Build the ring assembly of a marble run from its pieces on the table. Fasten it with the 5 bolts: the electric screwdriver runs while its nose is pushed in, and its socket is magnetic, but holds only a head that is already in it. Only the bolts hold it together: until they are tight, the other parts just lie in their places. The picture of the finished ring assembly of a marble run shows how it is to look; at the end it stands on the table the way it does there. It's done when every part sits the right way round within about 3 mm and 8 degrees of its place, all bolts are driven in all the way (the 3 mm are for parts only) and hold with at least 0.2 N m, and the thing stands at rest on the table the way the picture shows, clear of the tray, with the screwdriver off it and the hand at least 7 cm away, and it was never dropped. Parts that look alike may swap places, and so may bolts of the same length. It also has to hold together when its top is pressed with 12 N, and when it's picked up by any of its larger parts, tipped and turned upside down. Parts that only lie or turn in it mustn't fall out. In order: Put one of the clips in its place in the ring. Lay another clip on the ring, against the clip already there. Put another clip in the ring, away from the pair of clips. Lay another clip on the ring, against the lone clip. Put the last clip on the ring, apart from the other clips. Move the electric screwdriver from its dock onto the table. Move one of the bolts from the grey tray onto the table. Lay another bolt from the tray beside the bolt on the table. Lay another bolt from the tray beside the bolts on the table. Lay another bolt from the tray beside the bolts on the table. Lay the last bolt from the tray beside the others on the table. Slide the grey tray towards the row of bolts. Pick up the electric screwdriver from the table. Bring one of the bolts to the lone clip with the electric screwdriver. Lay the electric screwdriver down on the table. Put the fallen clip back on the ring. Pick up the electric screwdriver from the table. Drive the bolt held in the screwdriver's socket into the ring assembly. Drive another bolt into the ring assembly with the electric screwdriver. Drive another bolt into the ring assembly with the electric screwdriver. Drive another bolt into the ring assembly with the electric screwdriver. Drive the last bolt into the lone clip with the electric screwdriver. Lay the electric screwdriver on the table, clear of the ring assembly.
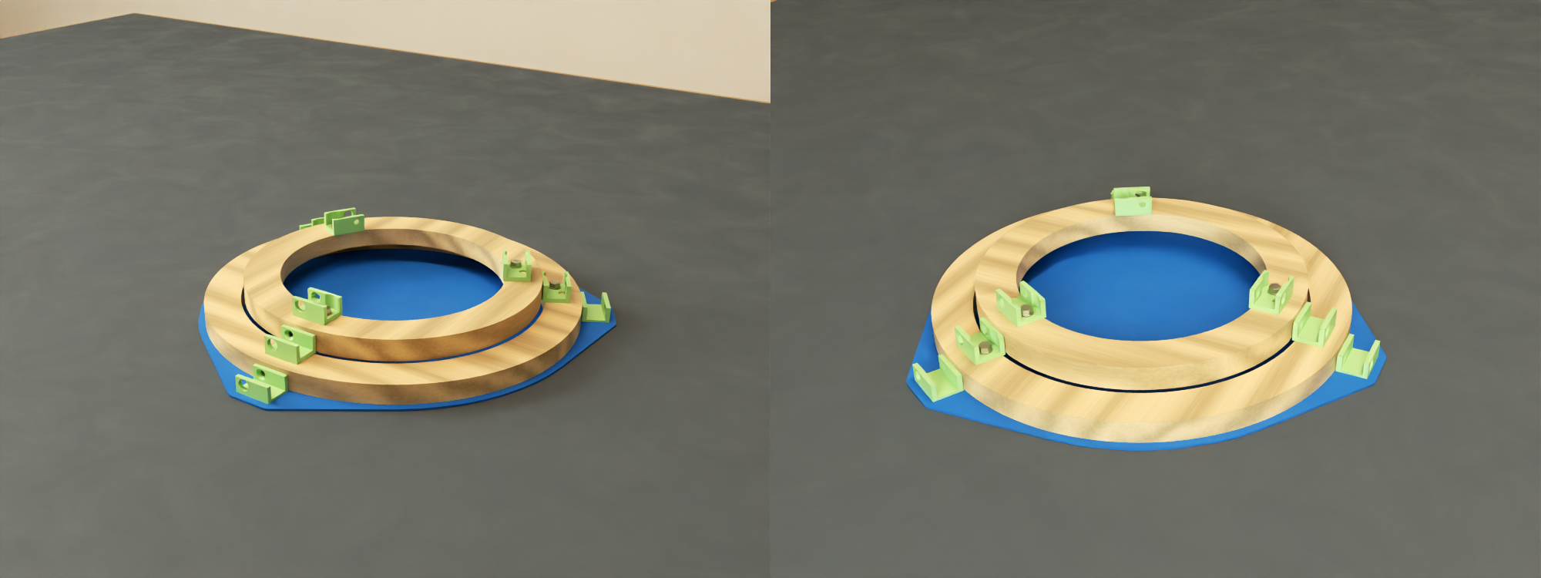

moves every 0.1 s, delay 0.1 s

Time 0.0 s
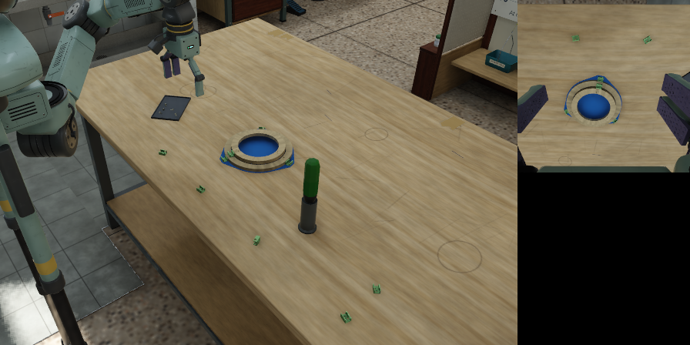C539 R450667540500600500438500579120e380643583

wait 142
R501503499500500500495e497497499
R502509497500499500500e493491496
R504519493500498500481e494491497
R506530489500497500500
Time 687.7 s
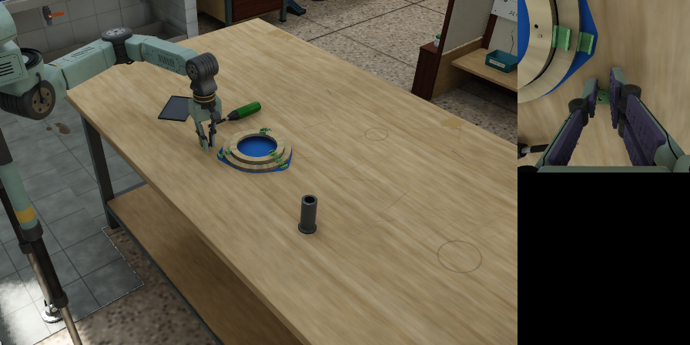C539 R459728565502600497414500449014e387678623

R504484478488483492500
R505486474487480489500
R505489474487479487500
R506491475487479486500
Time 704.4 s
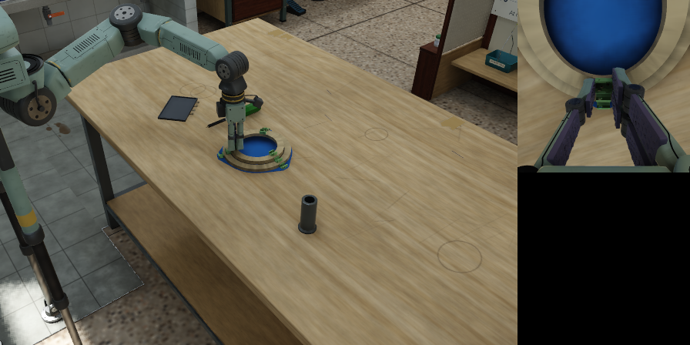C539 R479726560500600500524500403019e402655607

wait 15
R501501500
R501502500
hold
hold
hold
hold
hold
hold
hold
R500501500500500500506
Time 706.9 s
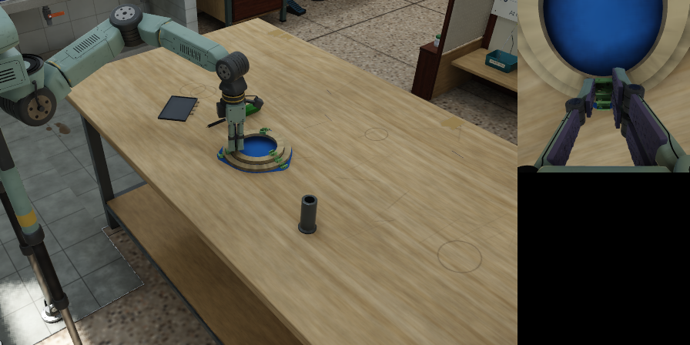C539 R479726560499600500524500403019e403655607

hold
R500501500500500499509
hold
R500501501500500500500
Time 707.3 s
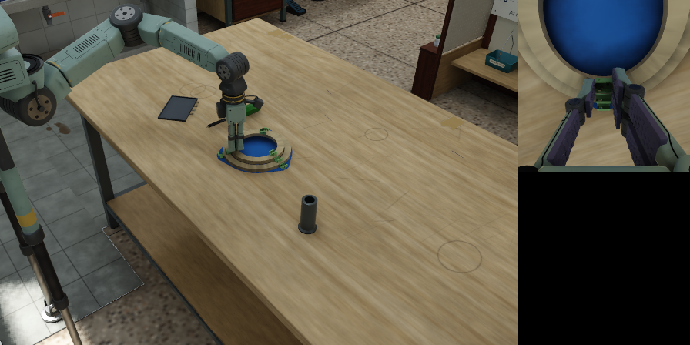C539 R479726560500600500524500403020e402655607

hold
R500501500500500500514
R500501500500500500507
R500500500
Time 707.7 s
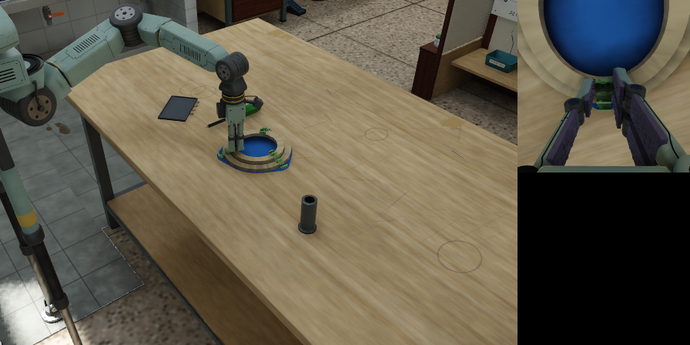C539 R479727560500600500524500403030e402655607

hold
hold
hold
hold
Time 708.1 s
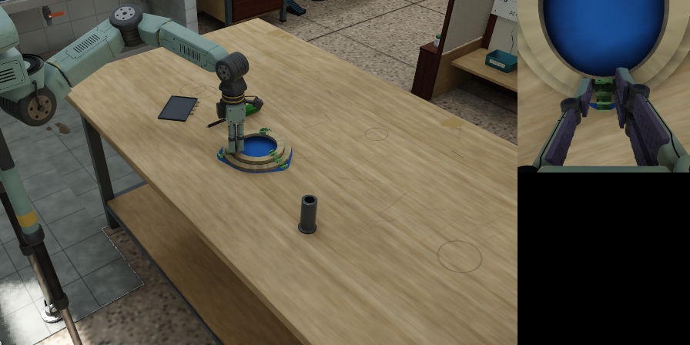C539 R479727560500600500524500403027e402655607

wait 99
R500498500
R500494500500500500505
R501489503500499500500
R501486508500498501507
R503487519500496502500
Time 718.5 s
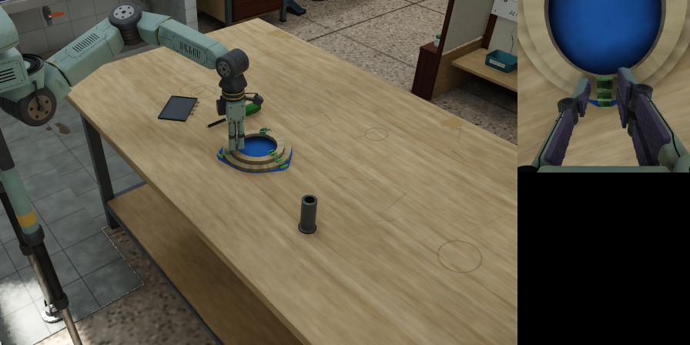C539 R480723562499600500525500403037e402654607

R504490530499494503505
R505494541499491504500
R504498549498489505505
R504499553498488505500
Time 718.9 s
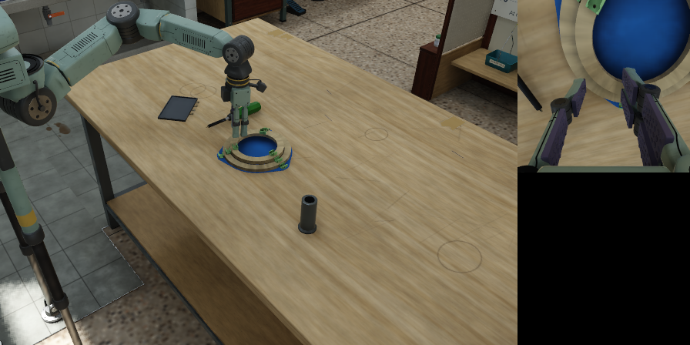C539 R481720577494600498536500407048e400654609

R505498555498488505503
R505496554498488505500
R504495553498488505500
R504495551498489505503
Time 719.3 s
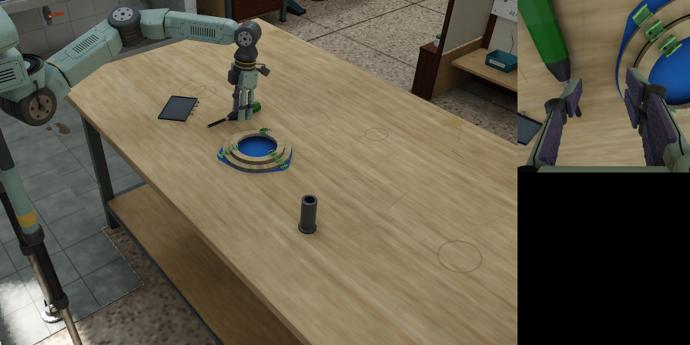C539 R483718599487599492552500415051e400658610

R505495546498490504504
R504496535498492503500
R502497524499495502500
R500499511500498501500
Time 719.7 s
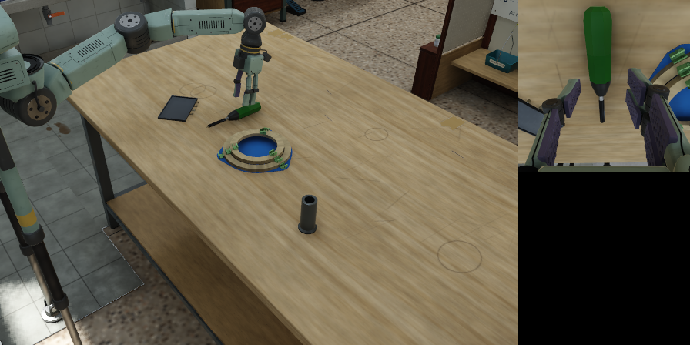C539 R484717614484598487561499421055e405661607

hold
hold
hold
hold
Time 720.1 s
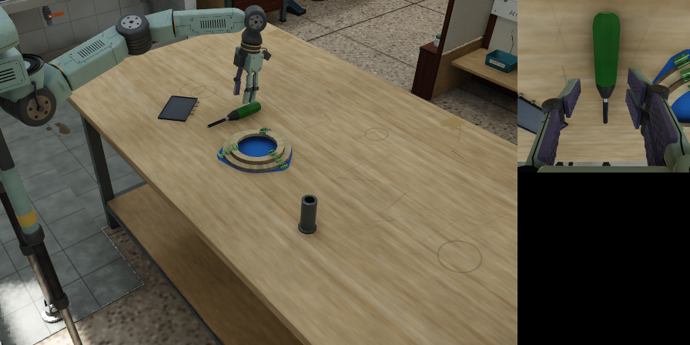C539 R484717615484598487562500421055e405662606

hold
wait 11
R501503500
R501507500
R500514499
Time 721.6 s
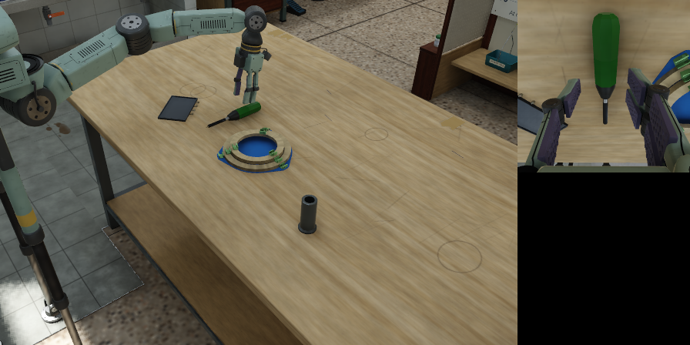C539 R485718615484598487562500421055e406662606

R499519499
R500521499
R501521499
R501519500
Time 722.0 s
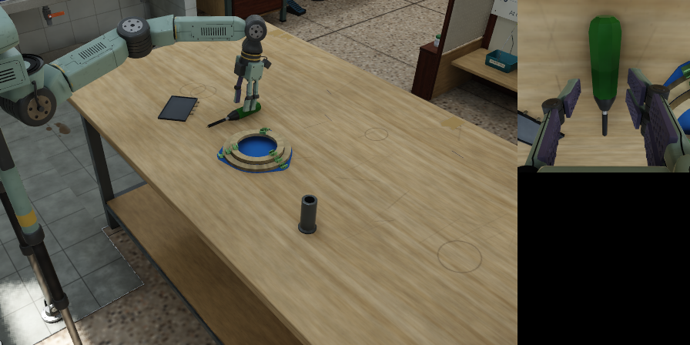C539 R485726615484598487562500421055e405666608

R501515501
R501511501
R501507500
R500503500
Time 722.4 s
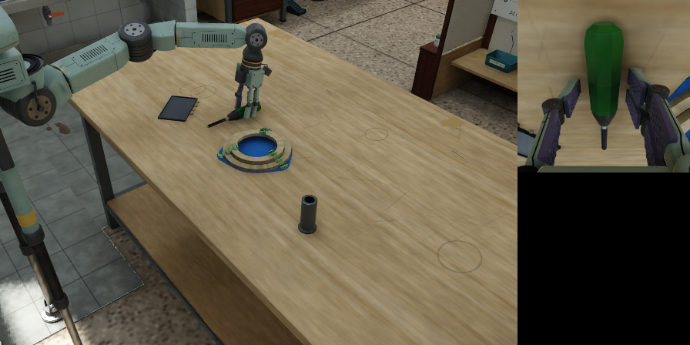C539 R485731615484598487562500421055e406668608

hold
R500500500500500500490
hold
hold
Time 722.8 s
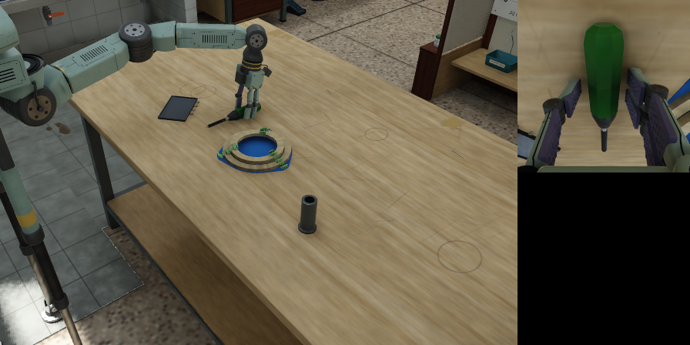C539 R485731615484598487562500421045e406668608

hold
R500500500500500500475
hold
hold
